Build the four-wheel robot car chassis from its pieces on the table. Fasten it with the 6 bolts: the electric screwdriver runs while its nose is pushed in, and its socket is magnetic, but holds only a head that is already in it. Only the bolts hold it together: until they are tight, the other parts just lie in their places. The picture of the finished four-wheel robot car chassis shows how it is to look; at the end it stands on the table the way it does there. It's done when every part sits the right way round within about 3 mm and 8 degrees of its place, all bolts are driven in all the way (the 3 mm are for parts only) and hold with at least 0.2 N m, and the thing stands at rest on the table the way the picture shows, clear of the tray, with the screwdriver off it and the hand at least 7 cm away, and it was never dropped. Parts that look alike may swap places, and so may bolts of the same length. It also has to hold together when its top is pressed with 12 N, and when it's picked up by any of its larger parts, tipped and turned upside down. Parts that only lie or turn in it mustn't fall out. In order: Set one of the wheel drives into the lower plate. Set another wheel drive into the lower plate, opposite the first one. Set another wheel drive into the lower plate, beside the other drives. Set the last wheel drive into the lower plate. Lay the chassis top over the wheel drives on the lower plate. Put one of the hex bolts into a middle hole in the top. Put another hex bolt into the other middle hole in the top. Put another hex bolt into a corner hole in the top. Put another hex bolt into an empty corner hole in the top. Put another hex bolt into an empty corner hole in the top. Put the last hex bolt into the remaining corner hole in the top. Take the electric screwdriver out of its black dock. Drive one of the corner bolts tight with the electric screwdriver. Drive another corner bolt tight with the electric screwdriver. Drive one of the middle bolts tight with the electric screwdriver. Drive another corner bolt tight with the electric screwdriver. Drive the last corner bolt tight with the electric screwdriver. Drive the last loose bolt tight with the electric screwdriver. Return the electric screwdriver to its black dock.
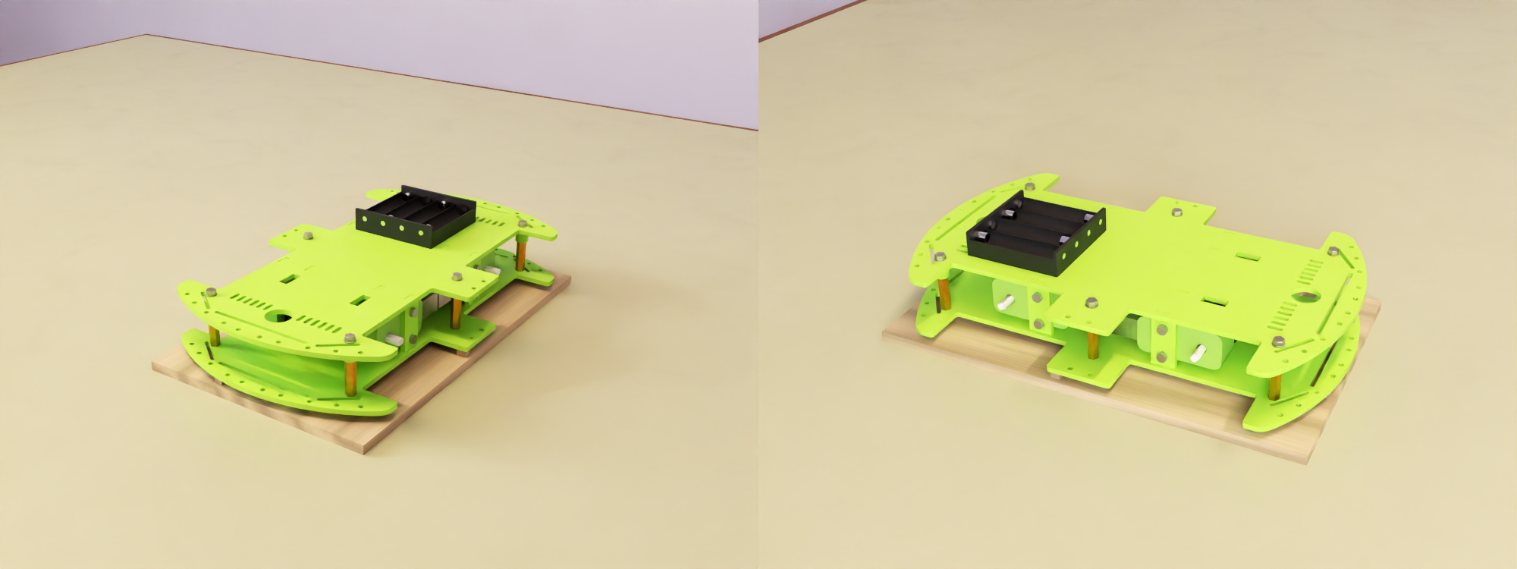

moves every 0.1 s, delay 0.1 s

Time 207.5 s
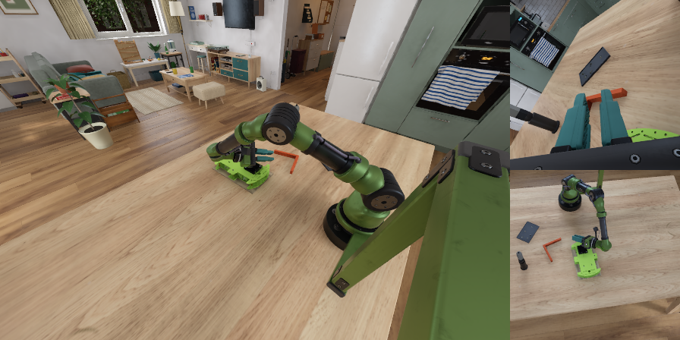C543 R522610390595528514492565424017e516546344

R532503504516523509504
R531503504516523509500
R530503504516523508500
R530504505516523508500
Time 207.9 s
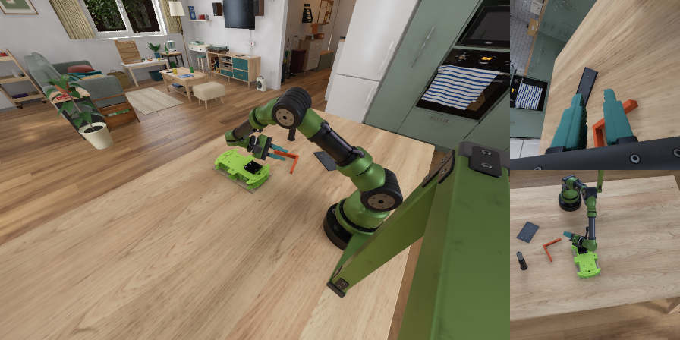C543 R536611392591540490461577449023e524540351

R529505505516523508500
R528506505516524507500
R527506504516524507506
R525506504516524507500
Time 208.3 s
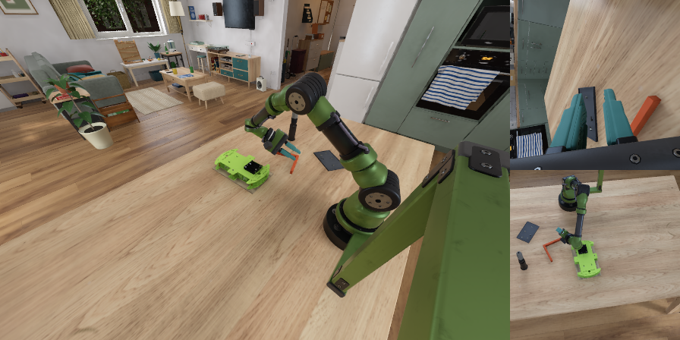C543 R549613394579553471441580486023e533534356

R524506505516523507500
R524507505516523507500
R524507505515524507497
R524507507515524507500
